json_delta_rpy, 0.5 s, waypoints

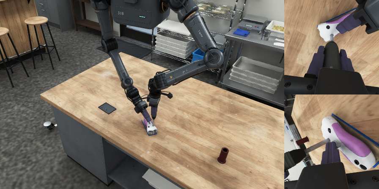R 195 172 62, 34 74 -57, -24 -52 -82, 0. L 214 212 161, 0 0 -100, -99 -15 0, 32. Base. Camera 1221 581 1077, -73 -33 -59, -42 91 2

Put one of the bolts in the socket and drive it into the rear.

{"right": {"position": {"x": 0.0, "y": 0.4, "z": -0.4}}, "left": {"position": {"x": -0.3, "y": 0.2, "z": -3.3}, "rotation": {"roll": -0.2, "pitch": -0.1, "yaw": 0.0}, "grip": 0.23}, "base": {"forward": 0.2, "left": 0.0, "turn_left": 0.0}}
